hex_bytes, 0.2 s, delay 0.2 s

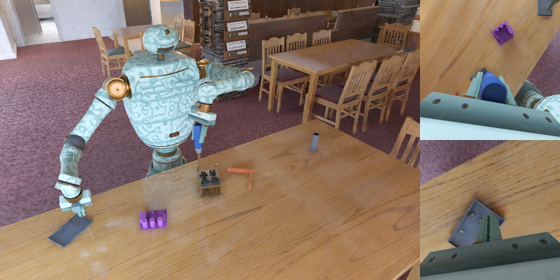R -555 881 877, -10 97 24, 94 1 35, 3. L -63 620 1036, -21 94 -26, -77 0 64, 32. Base. Camera 930, -1 52 85, 100 2 0

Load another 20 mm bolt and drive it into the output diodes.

8739387D1717885B58FF08BE86C7C8800800800FFC800800800
